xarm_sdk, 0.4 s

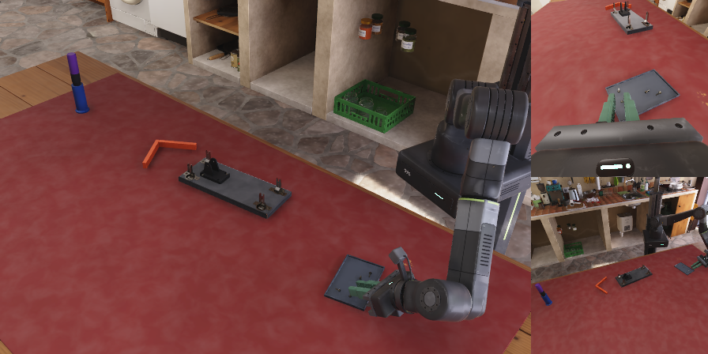R 579 235 50, 18 -83 -53, -98 -22 0, 15. Base. Camera 1177 884 971, -40 -71 -59, -87 49 0
arm.set_servo_cartesian([578.8, 234.7, 50.3, -179.9, -57.9, -77.6])
arm.set_gripper_position(116)
base.move(0.0, 0.0, 0.0)

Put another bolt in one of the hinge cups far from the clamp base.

arm.set_servo_cartesian([579.5, 236.1, 39.3, -180.1, -58.1, -77.4])
arm.set_gripper_position(101)
base.move(-0.1, 0.1, 0.0)
